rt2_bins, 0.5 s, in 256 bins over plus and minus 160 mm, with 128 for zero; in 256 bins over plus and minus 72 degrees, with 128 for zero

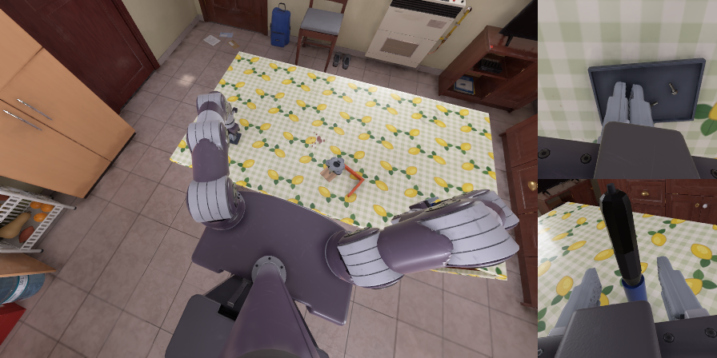R 390 -577 173, 63 -74 -24, -76 -65 0, 64. L 499 428 17, 0 0 -100, 18 98 0, 6. Base. Camera -4 20 896, 35 13 -93, 35 -94 0

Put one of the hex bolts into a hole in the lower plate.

0 128 128 128 128 128 128 82 127 128 143 128 128 128 255 128 128 128
